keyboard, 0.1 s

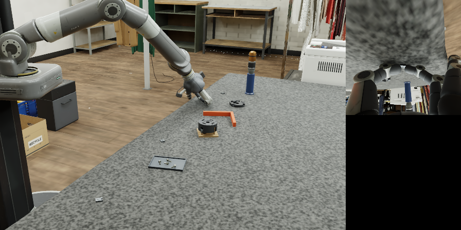R 163 571 1661, 49 82 31, -44 -7 89, 7, tips 0 -17 158, 30 116 165, 0 13 160, -30 115 165. Base. Camera 1339, 0 36 93, 100 0 0

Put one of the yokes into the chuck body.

> r6 x6 index 0 1 -1 ring 0 1 0
